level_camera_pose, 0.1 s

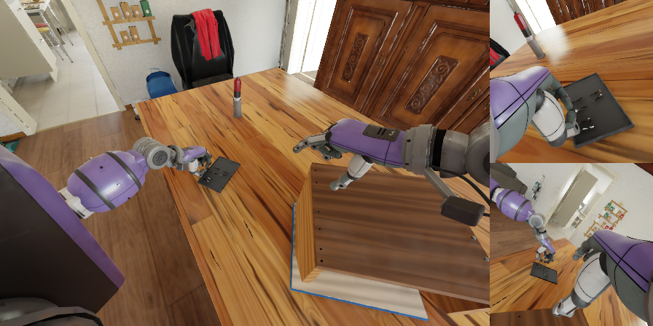R 138 276 247, -31 91 26, -69 -40 60, 57, tips 14 -2 124, 15 96 125, 6 43 74, -10 40 66. L -138 523 446, 23 97 1, -41 10 -91, 0, tips 17 -37 106, 19 -55 108, 7 -43 72, -10 -40 64. Base. Head 29 47. Camera 555, 0 73 68, 100 0 0
R534569312469591526431460560057t500500500i500500500m500500500r500500500 L466631361523597501459510409000t500500500i500500500m500500500r500500500 B500500500 E500500

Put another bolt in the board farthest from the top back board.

L465633367522598496454506411001t500502500i499497500m499500502r500500501
